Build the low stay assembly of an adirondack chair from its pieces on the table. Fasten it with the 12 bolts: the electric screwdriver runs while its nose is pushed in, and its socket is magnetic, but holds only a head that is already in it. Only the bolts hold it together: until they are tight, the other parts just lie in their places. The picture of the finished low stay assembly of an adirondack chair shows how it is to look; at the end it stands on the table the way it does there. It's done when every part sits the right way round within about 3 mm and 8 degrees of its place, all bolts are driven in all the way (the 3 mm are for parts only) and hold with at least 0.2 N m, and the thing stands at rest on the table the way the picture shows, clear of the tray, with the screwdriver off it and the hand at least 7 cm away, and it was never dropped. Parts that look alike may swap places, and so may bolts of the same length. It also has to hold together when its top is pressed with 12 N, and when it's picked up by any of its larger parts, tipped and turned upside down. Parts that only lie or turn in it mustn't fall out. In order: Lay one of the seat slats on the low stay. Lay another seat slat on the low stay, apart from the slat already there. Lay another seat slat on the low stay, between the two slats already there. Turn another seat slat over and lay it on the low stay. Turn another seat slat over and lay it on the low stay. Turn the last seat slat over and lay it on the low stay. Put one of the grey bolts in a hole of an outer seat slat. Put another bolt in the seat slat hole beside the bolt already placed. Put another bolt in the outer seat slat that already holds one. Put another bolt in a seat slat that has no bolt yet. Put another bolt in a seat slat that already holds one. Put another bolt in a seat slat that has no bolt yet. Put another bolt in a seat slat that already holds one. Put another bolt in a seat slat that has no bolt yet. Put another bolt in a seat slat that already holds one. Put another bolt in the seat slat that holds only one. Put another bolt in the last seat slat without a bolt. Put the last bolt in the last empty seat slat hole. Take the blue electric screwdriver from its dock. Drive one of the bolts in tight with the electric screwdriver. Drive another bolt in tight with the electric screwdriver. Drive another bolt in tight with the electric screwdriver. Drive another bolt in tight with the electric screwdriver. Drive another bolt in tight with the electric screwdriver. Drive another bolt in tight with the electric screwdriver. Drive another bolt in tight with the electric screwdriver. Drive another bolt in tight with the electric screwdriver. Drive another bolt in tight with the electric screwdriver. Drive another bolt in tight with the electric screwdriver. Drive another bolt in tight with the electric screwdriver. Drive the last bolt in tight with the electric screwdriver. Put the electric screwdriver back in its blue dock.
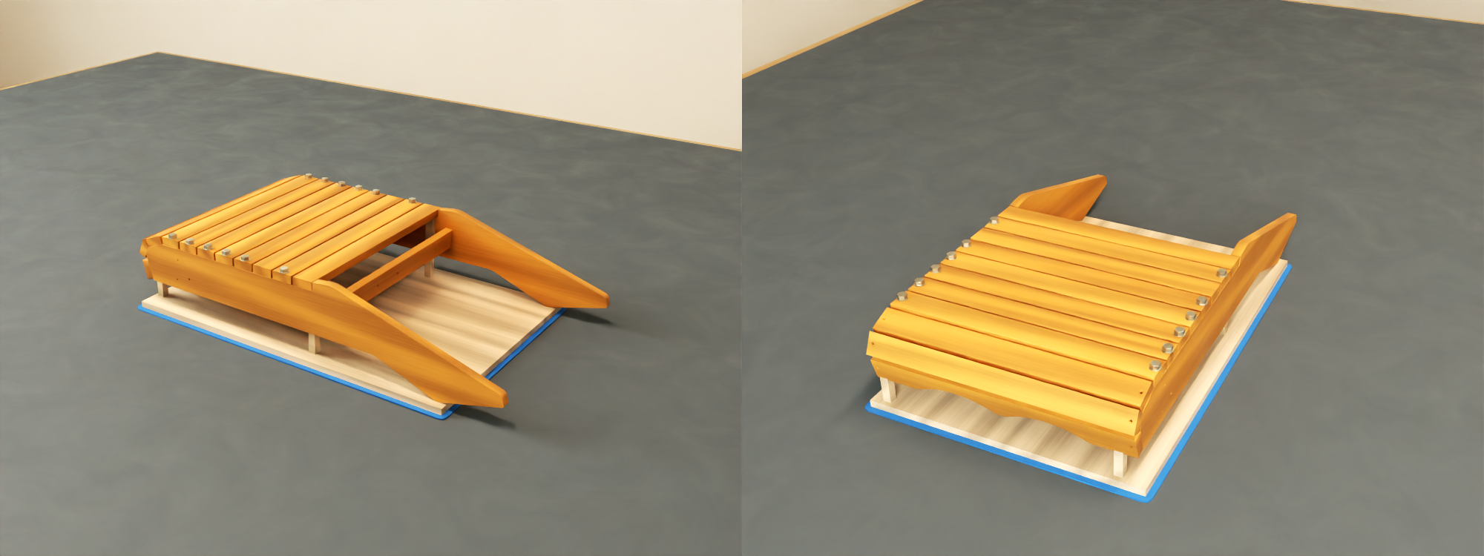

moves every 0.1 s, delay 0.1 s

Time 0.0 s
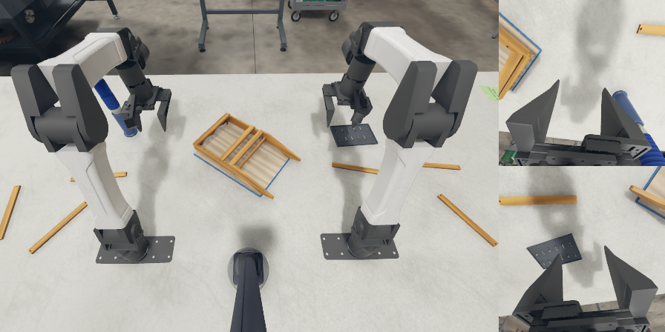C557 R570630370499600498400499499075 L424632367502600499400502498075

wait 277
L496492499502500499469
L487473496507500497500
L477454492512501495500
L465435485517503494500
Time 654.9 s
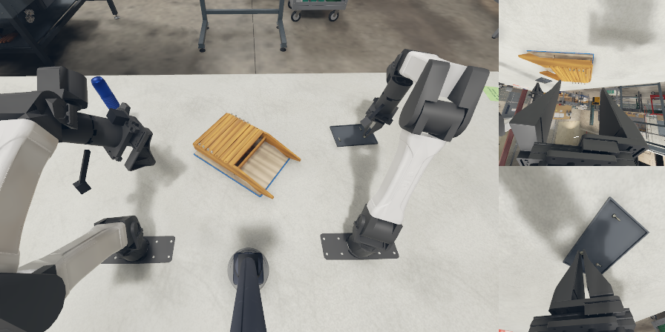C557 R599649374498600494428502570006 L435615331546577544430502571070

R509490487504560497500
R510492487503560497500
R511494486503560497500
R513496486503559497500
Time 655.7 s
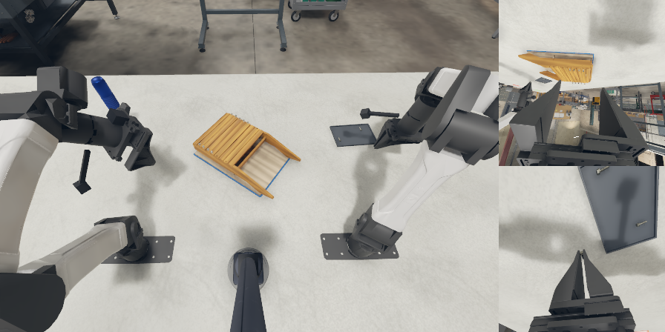C557 R604649361497600495520505598006 L435615331546577544430502571070

R514505485502555497500
R513508489504546497500
R511513494504535497500
R508520500504521497500
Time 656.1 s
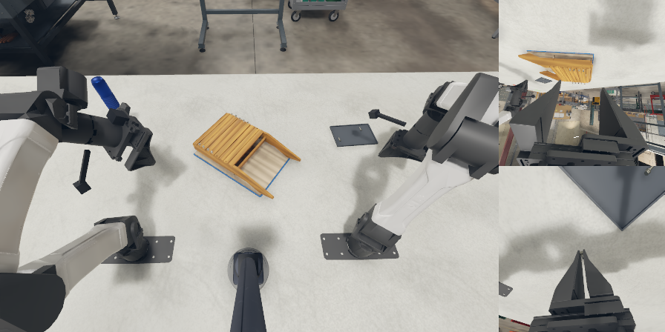C557 R606651356497600495556506583006 L435615331546577544430502571070

R505522505504509498500
R503518507504503498500
R502511507504500499500
R501504506503499499500
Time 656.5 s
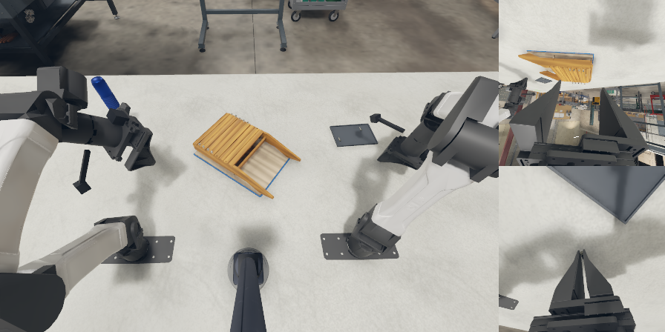C557 R607656356499600498564503577006 L435615331546577544430502571070

R501499504
hold
R500498502
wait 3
R500501501
R499506500499500501500
R499510499497500502500
R498511498
R499510499
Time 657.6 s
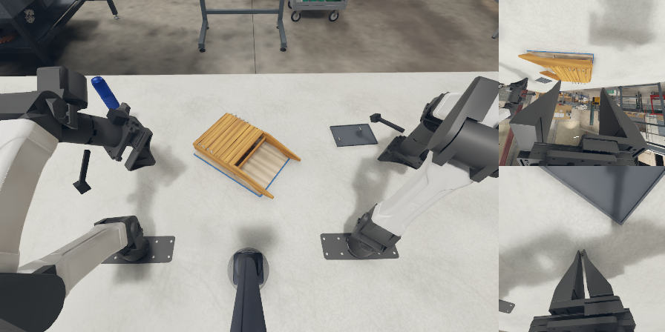C557 R608656356499600498564502577006 L435615331546577544430502571070

R500505500499500501500
R501501501500500500500
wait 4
R501501501500500500514
R501501501500500500506
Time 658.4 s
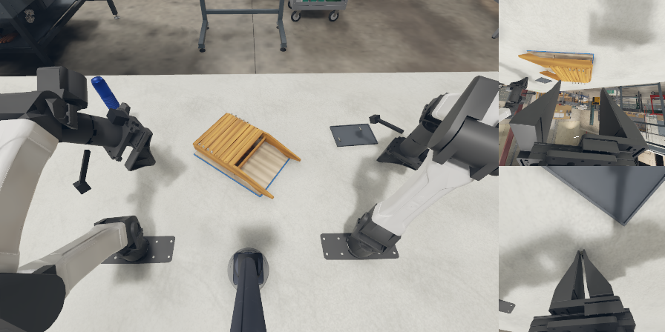C557 R608657356498600497564503577006 L435615331546577544430502571070

hold
hold
hold
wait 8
R500494501500497499508
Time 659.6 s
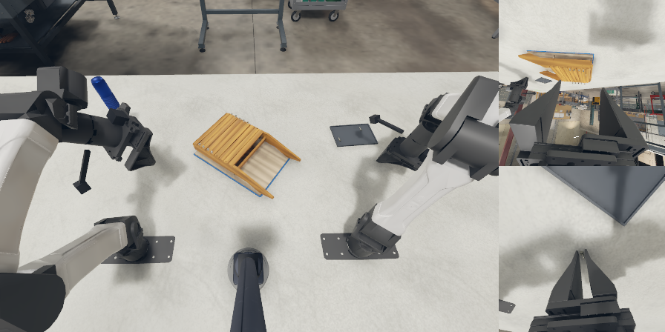C557 R608657356498600497564503577012 L435615331546577544430502571070

R498478499499492498500
R495471496497481497500
R493475491495467497500
R491480487494453497500
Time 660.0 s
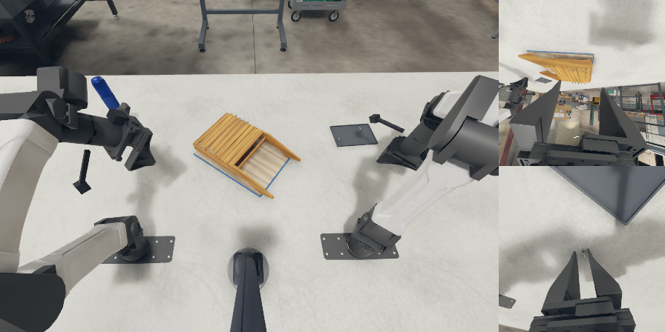C557 R607655356498600495560505580020 L435615331546577544430502571070

R489486481492444499500
R490489477490440500500
R493488478490439500500
R496489479490440501500
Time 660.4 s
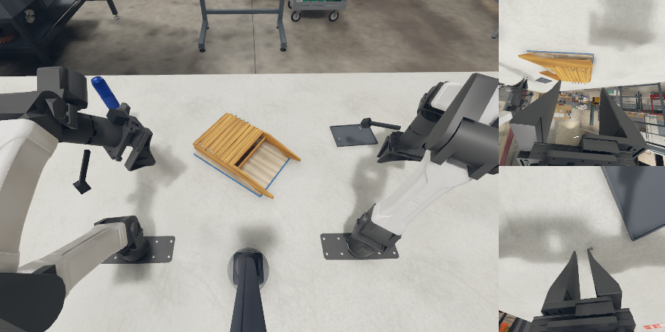C557 R604650352503599490515509598020 L435615331546577544430502571070

R498490481490441502500
R500491482490442503500
R502492484490442504500
R503494486489442505500
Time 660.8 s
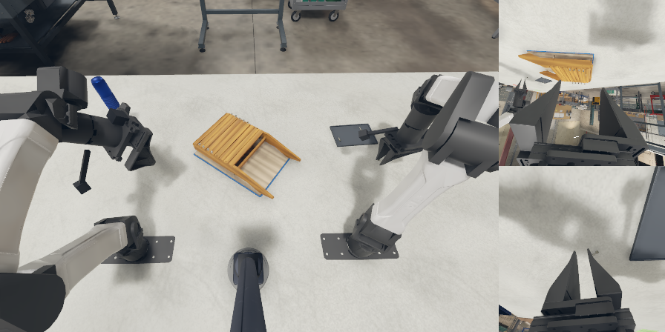C557 R602648348508599486468515593020 L435615331546577544430502571070

R504495489489442506500
R505496492489442507500
R507497495489442507500
R508498498489442507500
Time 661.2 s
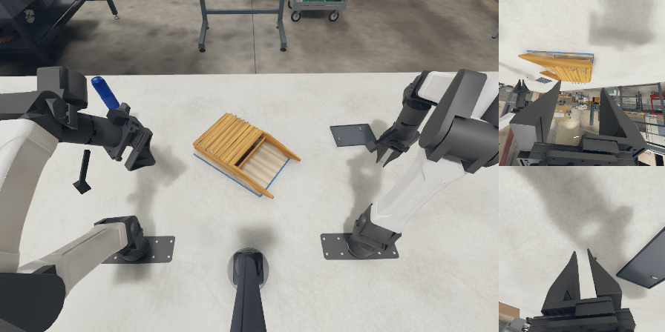C557 R602647345510598483428519566020 L435615331546577544430502571070

R509499501489443507500
R510501504489443507500
R512502508488443507500
R513504512488443506500
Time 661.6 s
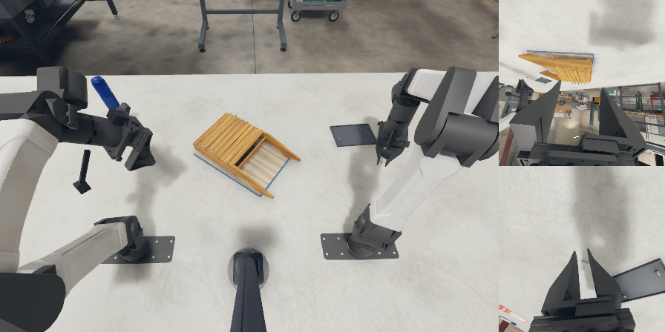C557 R603647346513597481404517524020 L435615331546577544430502571070

R514506518488443505500
R514507522488443504500
R515508525487444503500
R515509527486444502500
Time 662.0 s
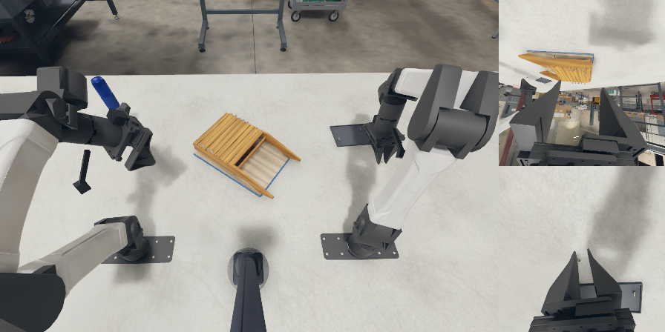C557 R605649349517596478404512476020 L435615331546577544430502571070

R514510528485445501500
R513510527485449500500
R511509525486456500500
R509508522489465499500
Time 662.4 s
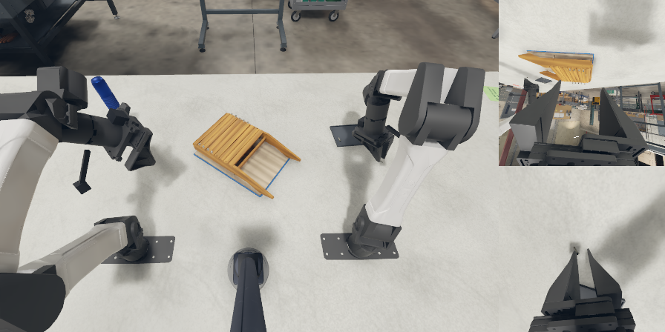C557 R607651355526593474423504436020 L435615331546577544430502571070

R507506518
R505505512495484498500
R503504506495490499500
R502504502
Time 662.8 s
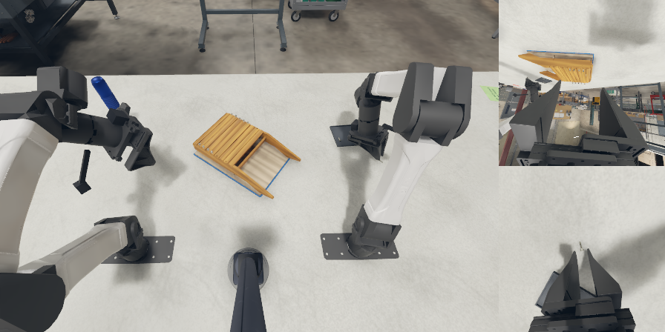C557 R608652357530592474435499424020 L435615331546577544430502571070

R502502501498497500500
R501500501500499500500
R501500501500500500500
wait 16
R501500501
R504499499498498501500
R507498497496497502500
R508498496496496502500
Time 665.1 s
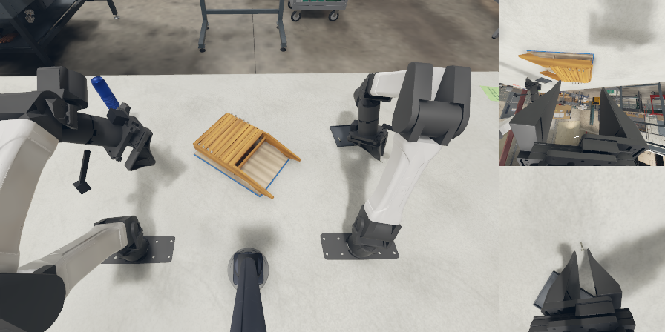C557 R609653357530592473436498423020 L435615331546577544430502571070

R508498497496496502500
R505498499498497501500
R501499502500498500500
R499499503500499500500
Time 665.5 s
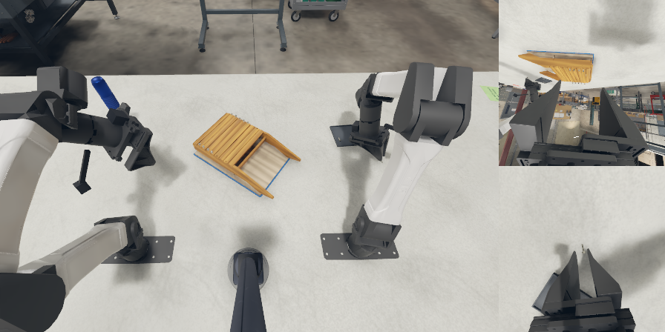C557 R610653356530591472438496421020 L435615331546577544430502571070

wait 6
R500500502
R500505499498500500500
R500512497496500501500
R500514496495500501500
R500516496494500501500
hold
hold
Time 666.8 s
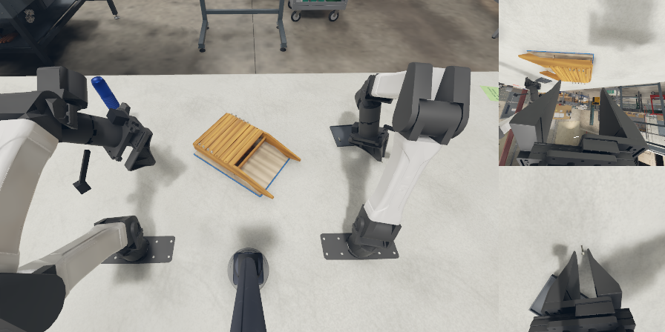C557 R610655356529591469438493421020 L435615331546577544430502571070

R500504500
R500502501499500500500
R500501502
R500501502500500500500
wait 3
R500501501500500500480
hold
hold
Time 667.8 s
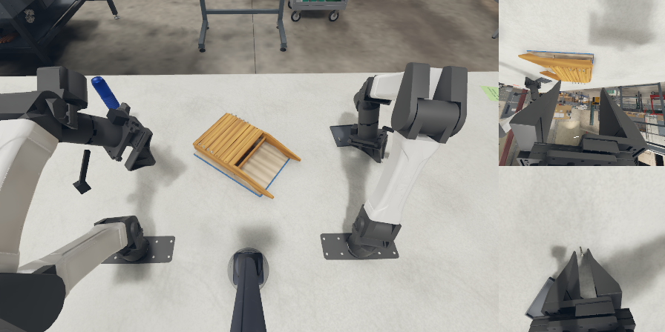C557 R610655356529590469439493421015 L435615331546577544430502571070

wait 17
R500500501
R496483502501500501500
R489463503502500503500
R473457511507499506500
R454460522515499510500
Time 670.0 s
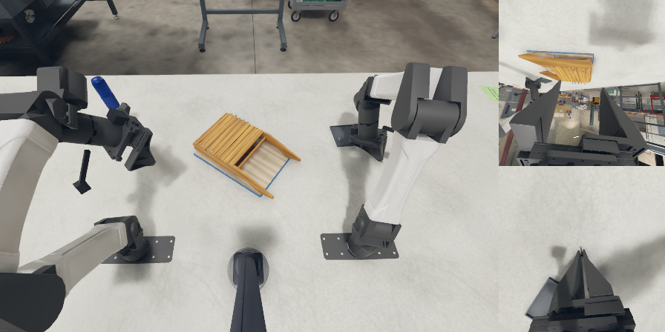C557 R609653356529590468439491421006 L435615331546577544430502571070

R433473528521499513500
R418492528522499516500
R411502526521500518500
R410506525521500519500
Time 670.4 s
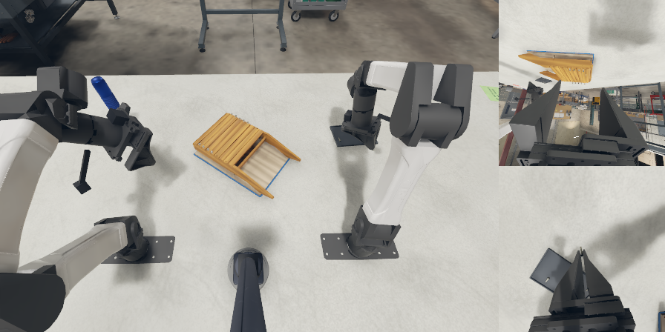C557 R597645362523595481443498418006 L435615331546577544430502571070

R411502522521501519500
R412495521521502519500
R412488518522503520500
R412484515521503520500
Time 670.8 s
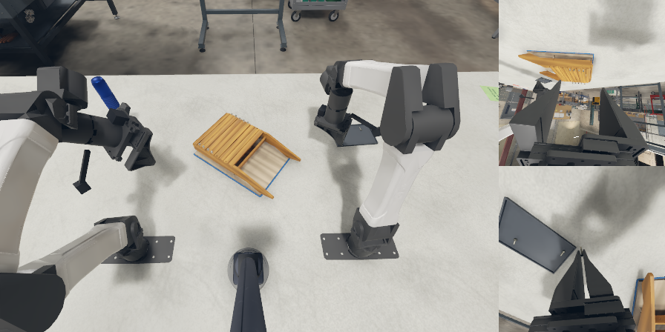C557 R573647368509600497446503416006 L435615331546577544429502571070

R413481511520503521500
R414479508519503521500
R415478506518503521500
R414477503517503522500
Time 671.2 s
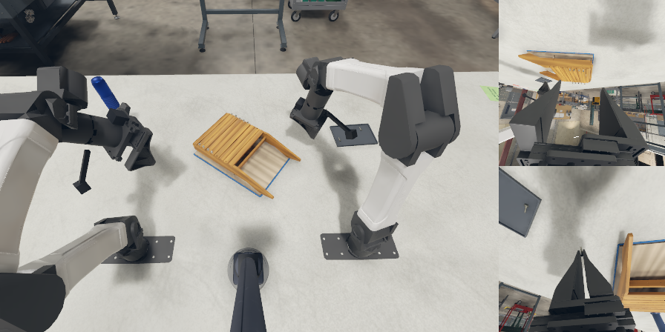C557 R547643371491598516446509416006 L435615331546577544430502571070

R414477499516503523500
R413478495514503523500
R414477491513503524500
R416477489512503524500
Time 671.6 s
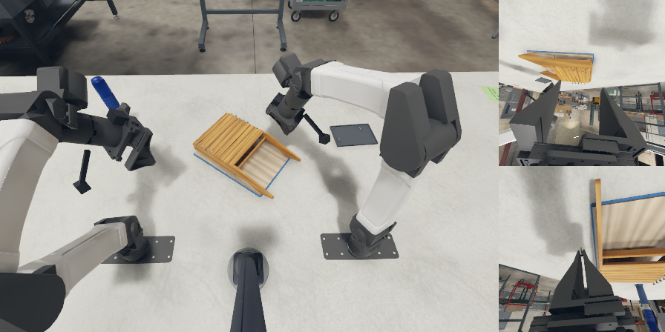C557 R524638370475592529446511417006 L435615331546577544430502571070

R419475486512503524500
R422473484512503524500
R424471480511503524500
R424469477510502525500
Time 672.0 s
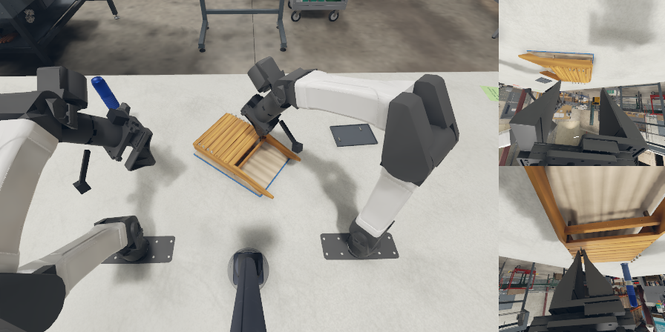C557 R503634365458583536445508417006 L435615331546577544430502571070

R426470474509502526500
R428474471507502526500
R438491474506502523500
R450512480504502519500
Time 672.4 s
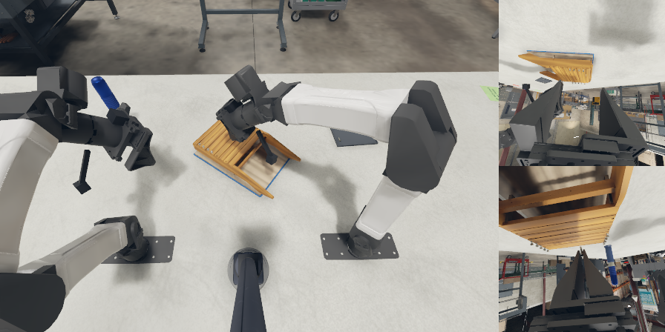C557 R485630358444573539446503416006 L435615331546577544430502571070

R468524487503501513500
R485530493501500506500
R494528498501500502500
R499522501
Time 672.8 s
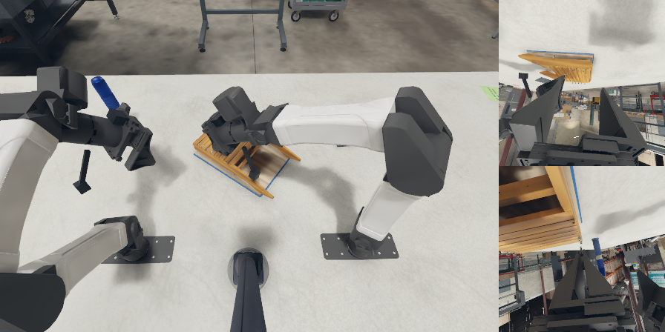C557 R474634351434564540447498415006 L435615331546577544430502571070

R500512501
R500501501
R499498501
hold
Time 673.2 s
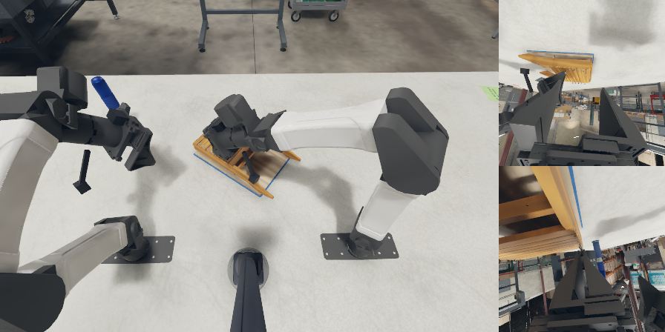C557 R474637351434564540447498415006 L435615331546577544430502571070

hold
hold
hold
R500498501
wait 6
R500499500501500499500
R502501499502498497500
R504503498503496495500
R505504499503495494500
R504503499503495495500
R502501500502497497500
R499499500501499499500
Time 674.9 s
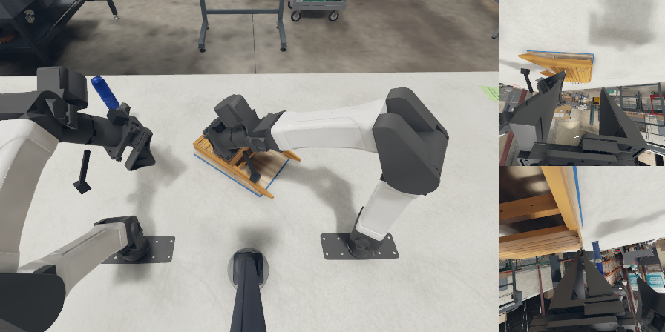C557 R475637351435565539450501414006 L435615331546577544430502571070

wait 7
R499504500500500499500
R499512499498500497500
R499516499
R500518499498500496500
R500513499498500497500
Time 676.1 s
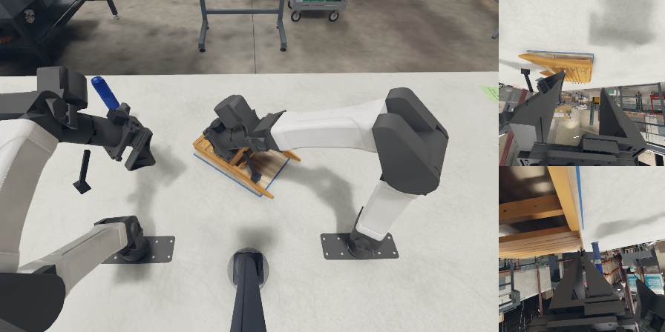C557 R475638351435566539450502413006 L435615331546577544430502571070

R500504499500500499500
R499498499
R499497499
hold
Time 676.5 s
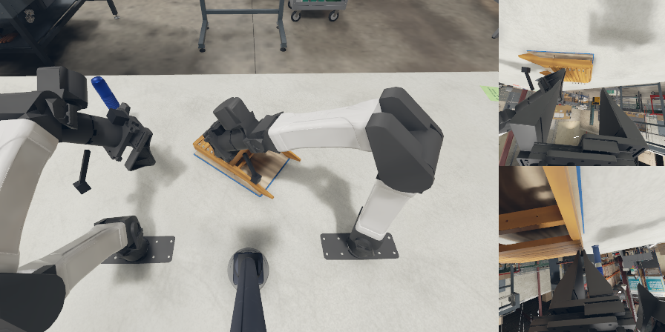C557 R475640351436567538450502413006 L435615331546577544430502571070

hold
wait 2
R499497499501500501500
R497495502502500502500
R495493504502500503500
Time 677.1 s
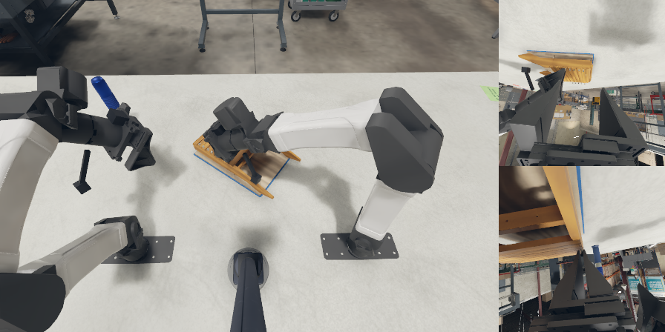C557 R475640351436567538450502413006 L435615331546577544430502571070

R496494502502500502500
R498496501501500501500
R499497500
hold
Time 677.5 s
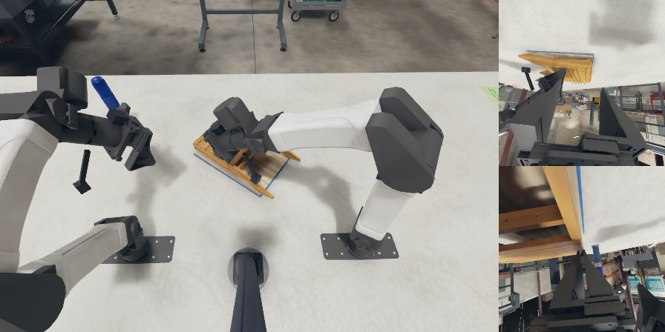C557 R475640351436566538450502413006 L435615331546577544430502571070

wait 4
R498496500
R495494502502500503500
hold
R497497501501500502500
R499499500501500501500
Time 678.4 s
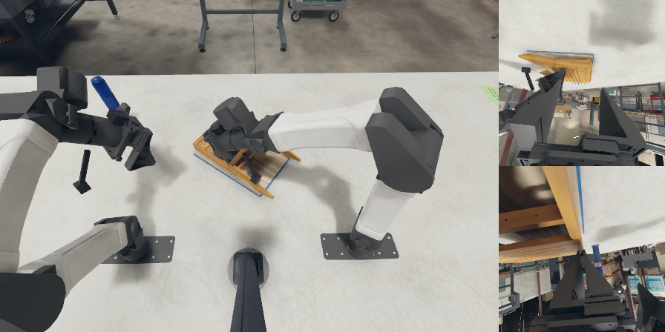C557 R475640351436566538450501413006 L435615331546577544430502571070

R500500500500500500500
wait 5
R501501499500500499500
R502503498499500498500
R501502499
R499499500500500500500
R499499501
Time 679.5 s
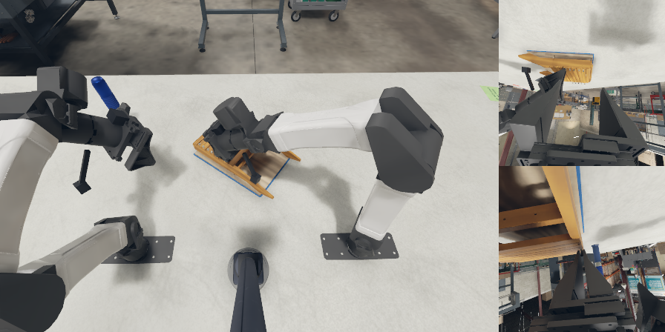C557 R475640351436566538450502413006 L435615331546577544430502571070

R498498501
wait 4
R498498501500500500514
R498498501500500500504
hold
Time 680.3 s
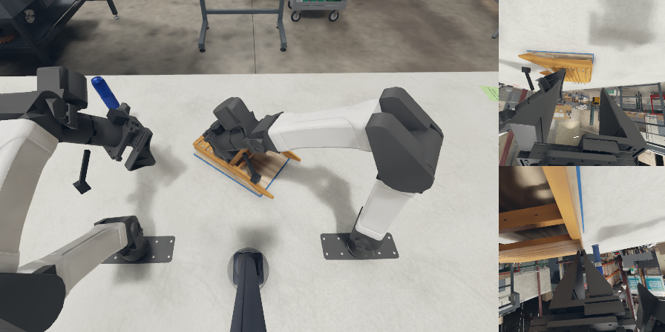C557 R475640351436566538450502413017 L435615331546577544430502571070

hold
hold
hold
hold
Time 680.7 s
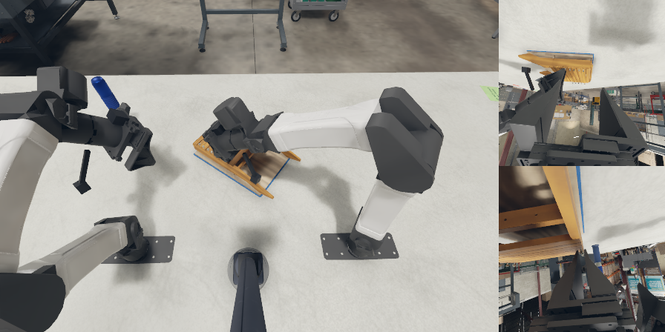C557 R475640351436566538450502413010 L435615331546577544430502571070

hold
hold
hold
hold
